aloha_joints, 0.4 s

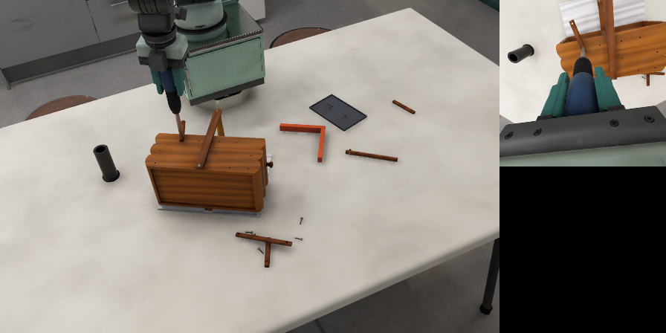R joints 14 17 -14 114 2 53 5, 353 -206 317, -7 -1 -100, 54 84 -5, 34. Camera 1240 -337 920, -67 22 -70, 39 92 -8
[0.237, 0.288, -0.237, 1.995, 0.029, 0.929, 0.089, 0.37]

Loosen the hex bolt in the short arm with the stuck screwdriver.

[0.204, 0.289, -0.246, 2.030, -0.018, 0.873, 0.146, 0.00]
